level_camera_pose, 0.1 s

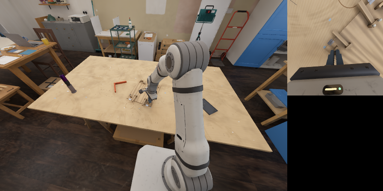R 53 636 511, -5 100 1, -42 -4 90, 6. Base. Head 10 48. Camera 675, 0 74 67, 100 0 0
R513659378495600501458496590006 B500500500 E500500

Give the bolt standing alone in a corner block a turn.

R513660378495600502474496596000
